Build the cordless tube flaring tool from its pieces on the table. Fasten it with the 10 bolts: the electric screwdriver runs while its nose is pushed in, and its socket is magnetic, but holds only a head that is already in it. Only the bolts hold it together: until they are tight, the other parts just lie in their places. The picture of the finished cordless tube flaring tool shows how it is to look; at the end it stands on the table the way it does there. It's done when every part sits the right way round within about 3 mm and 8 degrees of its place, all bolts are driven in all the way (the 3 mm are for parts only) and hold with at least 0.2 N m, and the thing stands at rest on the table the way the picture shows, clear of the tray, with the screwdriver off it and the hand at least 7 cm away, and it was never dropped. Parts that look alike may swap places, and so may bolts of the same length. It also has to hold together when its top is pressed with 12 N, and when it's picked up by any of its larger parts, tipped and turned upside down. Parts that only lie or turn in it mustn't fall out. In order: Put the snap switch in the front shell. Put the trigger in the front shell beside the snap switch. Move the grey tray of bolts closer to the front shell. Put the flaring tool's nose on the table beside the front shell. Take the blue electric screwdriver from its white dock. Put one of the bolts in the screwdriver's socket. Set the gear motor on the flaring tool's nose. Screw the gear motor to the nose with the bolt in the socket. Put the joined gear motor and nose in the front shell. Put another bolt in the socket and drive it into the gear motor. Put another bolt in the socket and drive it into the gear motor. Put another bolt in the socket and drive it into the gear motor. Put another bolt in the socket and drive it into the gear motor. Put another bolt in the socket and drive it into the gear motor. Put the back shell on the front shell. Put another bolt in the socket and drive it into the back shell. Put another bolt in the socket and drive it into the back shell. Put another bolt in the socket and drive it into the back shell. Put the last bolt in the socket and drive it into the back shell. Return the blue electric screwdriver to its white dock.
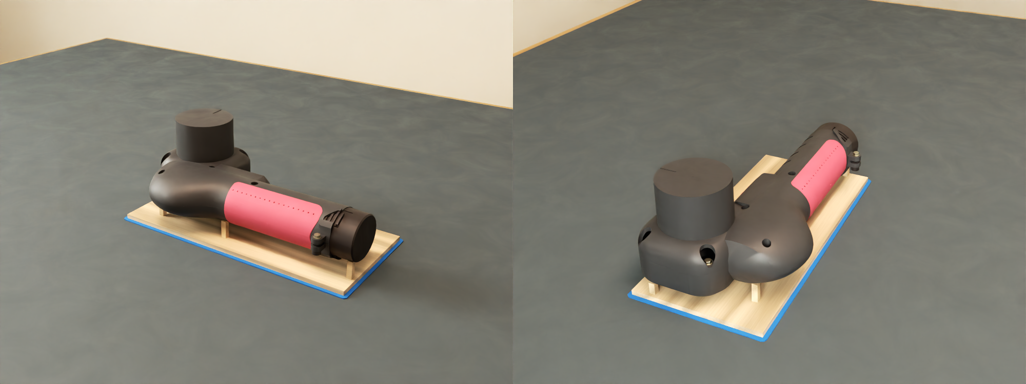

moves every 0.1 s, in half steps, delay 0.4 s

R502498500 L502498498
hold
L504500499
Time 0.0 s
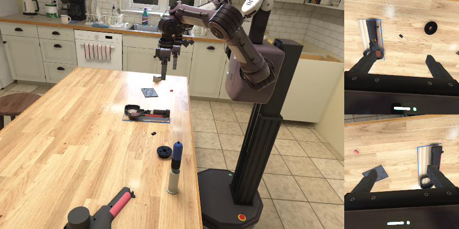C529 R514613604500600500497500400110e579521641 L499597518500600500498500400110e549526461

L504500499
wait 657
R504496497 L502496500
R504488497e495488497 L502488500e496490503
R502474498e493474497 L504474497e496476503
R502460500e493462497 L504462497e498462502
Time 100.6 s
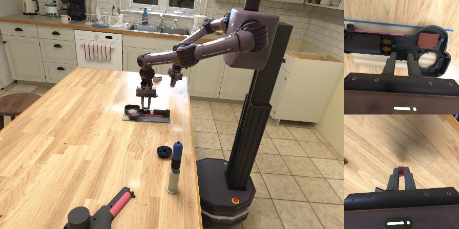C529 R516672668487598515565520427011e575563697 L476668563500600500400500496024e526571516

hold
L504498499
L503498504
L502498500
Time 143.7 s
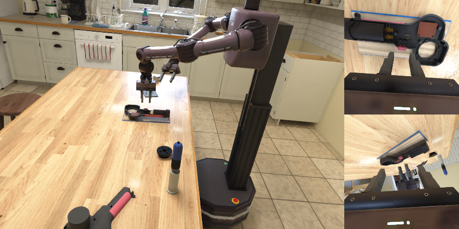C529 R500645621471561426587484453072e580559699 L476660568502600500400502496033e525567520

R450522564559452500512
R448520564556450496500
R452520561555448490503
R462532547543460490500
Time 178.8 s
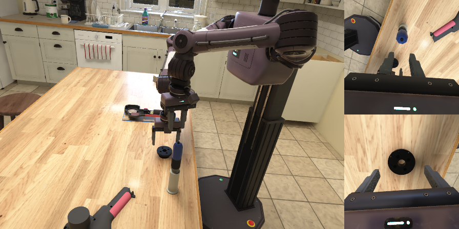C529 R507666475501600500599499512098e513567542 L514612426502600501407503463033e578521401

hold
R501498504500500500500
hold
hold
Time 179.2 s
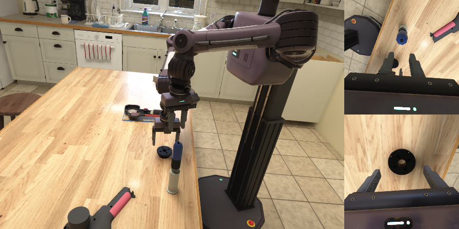C529 R507666474501600500599500512094e513568542 L514612426503600501407503463033e579521401

hold
R502498502
hold
hold
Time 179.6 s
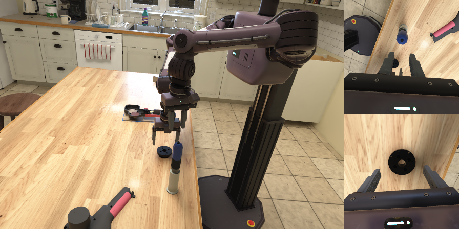C529 R507666475500600500599500512094e513567543 L514612426503600501407503463033e579521401

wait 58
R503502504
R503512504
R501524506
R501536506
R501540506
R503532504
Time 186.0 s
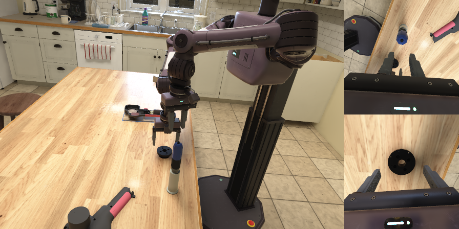C529 R507666475500600500599500512094e513568542 L514612426503600501407503463033e579521401

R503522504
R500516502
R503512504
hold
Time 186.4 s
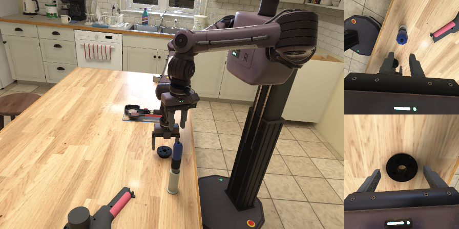C529 R507674475500600500599500513094e515571541 L514612426503600501407503463033e578521401

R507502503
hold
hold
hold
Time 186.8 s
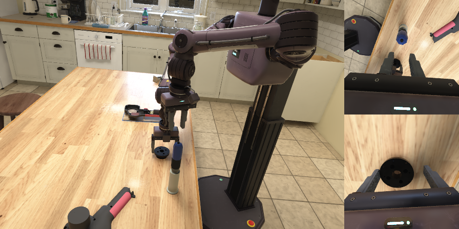C529 R506678475500600500599500512095e516573540 L514612426503600501407503463033e578521401

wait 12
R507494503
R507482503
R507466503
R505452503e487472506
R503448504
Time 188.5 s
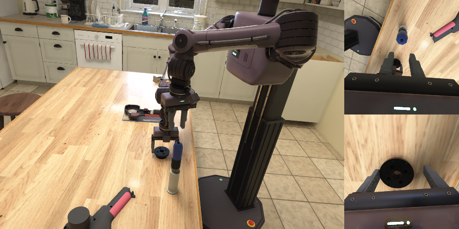C529 R506678475499600500599501512095e516574540 L514612426503600501407503463033e579521401

R501458504
R500474502
R500488502
hold
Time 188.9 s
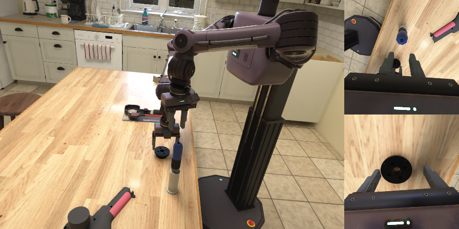C529 R507672475500600499599500512094e514570542 L514612426503600501407503463033e579521401

hold
hold
hold
hold
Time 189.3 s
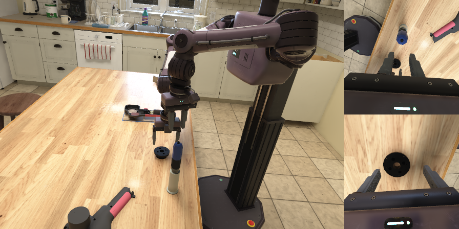C529 R507665475500600500599500513094e513567543 L514612426503600501407503463033e578521401

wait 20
R500502502
R496514501500502500500
R494526499500504500500
R491536497498506500500
R491540497498506500500
R492532499500506500500
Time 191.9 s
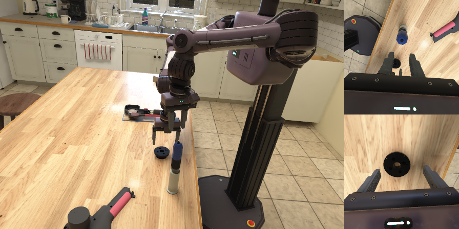C529 R507666475500600500599500512094e513567543 L514612426503600501407503463033e578521401

R496522501
R498516502
R501510504
R503504504
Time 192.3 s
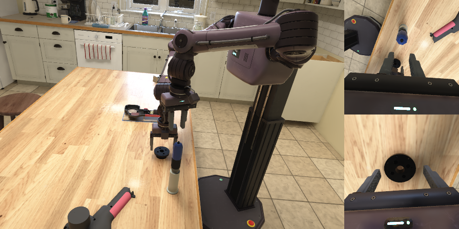C529 R504674474500600499600500508094e515571540 L514612426503600501407503463033e578521401

hold
hold
R500498502500500500460
R500498502500500500460
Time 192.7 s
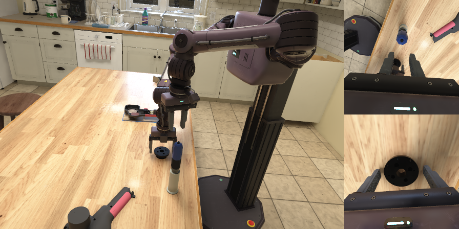C529 R504678474501600499600499507094e517573538 L514612426503600501407503463033e578521401

R502498502500500500460
hold
R503498504498500500460
R503498504498500500460
R503498504500500500490
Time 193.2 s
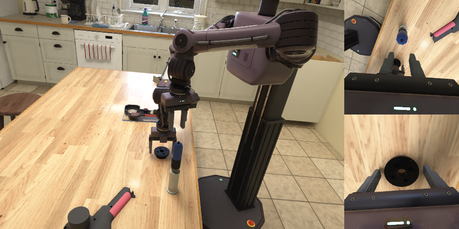C529 R504678474501600500600499507094e517574538 L514612426503600501407503463033e578521401

R503498504500500500490
R503498504500500500490
hold
hold
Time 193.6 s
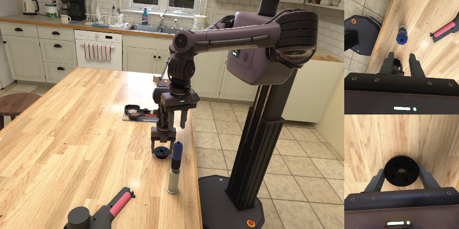C529 R504678474500600499600500507073e517574539 L514612426503600501407503463033e578521401

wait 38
R503496504 L502496502500502500509
R503486504 L509488492498510502500
R503474504 L515482483499518504517
R500456502 L519504480499520504500
R500446502 L517530483499518504500
R500452500 L508538490498510502500
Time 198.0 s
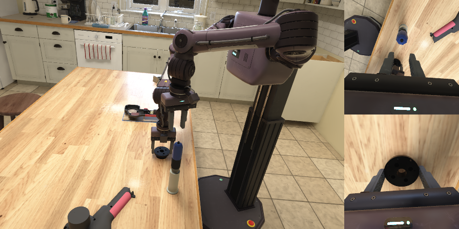C529 R504678474501600499600500507073e517574539 L514612426503600501407503464033e579521401

R500468502 L502532500e488508502
L500518502
R501492504 L501504504
hold
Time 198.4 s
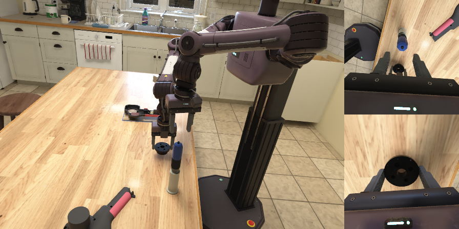C529 R504670474500600499600500507073e515570541 L517614422500600500403500477050e584521398

hold
hold
hold
hold
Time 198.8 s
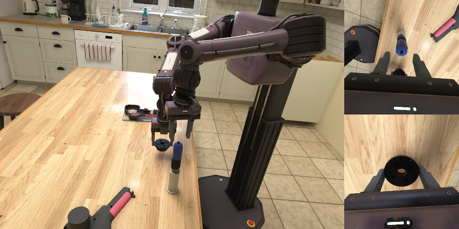C529 R503667474501600499600499507073e514568542 L517619421500600500402499478050e583523398

hold
hold
hold
hold
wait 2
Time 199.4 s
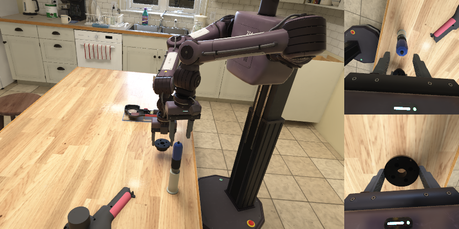C529 R504667474501600499600499507073e514568542 L517618421499600500402499478050e583523398

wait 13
L503500504
L503512504
L502526502
L502540502
L501550504
L501556504
L501556504e484540499
L500546502
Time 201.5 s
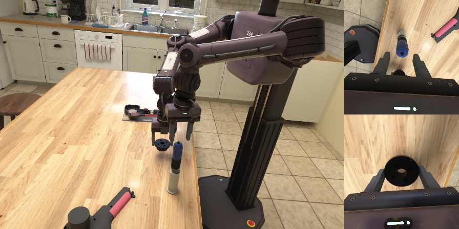C529 R504667474501600499600500507073e514568542 L517622421500600500402499478050e582524398

L502536502
L502530502
L502524502
L502518502
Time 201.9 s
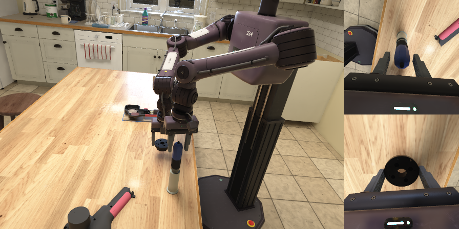C529 R504667474501600499600499507073e514568542 L517634421500600500402500478050e579531398

L503514504
hold
hold
hold
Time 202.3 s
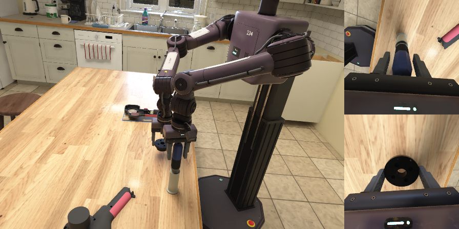C529 R504667474501600499600499507073e514568542 L517642421500600500402500478050e577535398

hold
L500498502
hold
hold
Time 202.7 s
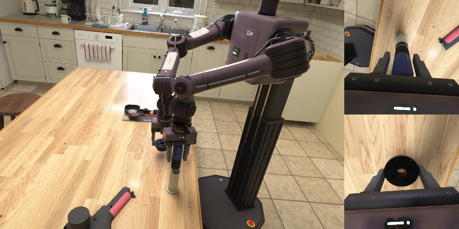C529 R504667474501600499600499507073e514568542 L517644421499600500403499478050e577536398

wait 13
L502498502500498500460
L502498502500498500460
L503498504500500500460
hold
hold
